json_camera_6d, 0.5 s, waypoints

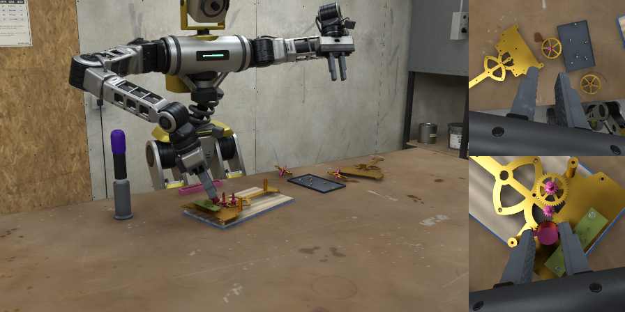R -57 88 1216, 43 87 26, 9 24 -97, 27. L 320 -245 1489, 10 98 -17, -97 6 -22, 20. Base. Camera 450, -1 -97 -25
{"right": {"position": [-0.057, 0.088, 1.216], "rotation": [0.899, -0.438, -0.022, 0.094, 0.242, -0.966], "gripper": 0.027}, "left": {"position": [0.320, -0.245, 1.489], "rotation": [0.207, -0.192, -0.959, -0.973, 0.061, -0.222], "gripper": 0.020}, "base": [0.000, 0.000, 0.000]}

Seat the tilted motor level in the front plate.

{"right": {"position": [-0.053, 0.097, 1.218], "rotation": [0.898, -0.439, -0.023, 0.094, 0.242, -0.966], "gripper": 0.027}, "left": {"position": [0.320, -0.245, 1.488], "rotation": [0.207, -0.192, -0.959, -0.973, 0.061, -0.222], "gripper": 0.020}, "base": [0.000, 0.000, -0.001]}
